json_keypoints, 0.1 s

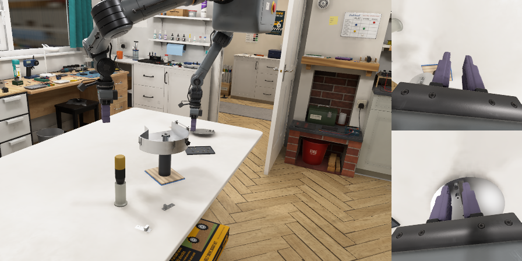R 358 -407 30, -3 13 -99, 34 -93 -13, 23. L 451 277 252, 1 1 -100, 70 -71 0, 24. Base. Camera -350 1265 652, 36 -87 -33, -91 -40 6
{"right": {"points": [362.2, -421.8, 148.7, 350.7, -386.5, 32.6, 365.3, -426.7, 27.0]}, "left": {"points": [449.7, 276.5, 372.1, 466.1, 261.4, 252.1, 434.9, 293.0, 252.0]}, "base": [0.0, 0.0, 0.000]}

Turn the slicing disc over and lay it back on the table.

{"right": {"points": [361.8, -422.3, 148.8, 350.6, -386.6, 32.8, 365.1, -426.8, 27.0]}}
